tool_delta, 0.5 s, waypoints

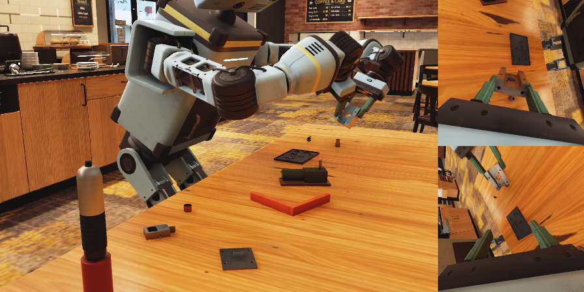R 314 172 1236, 4 71 70, 46 61 -64, 80. L 439 226 1416, -59 78 -20, -62 -29 73, 58. Base. Camera 369, 0 24 97, 100 1 0

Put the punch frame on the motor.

R500500505500500500500 L618478539479536482490
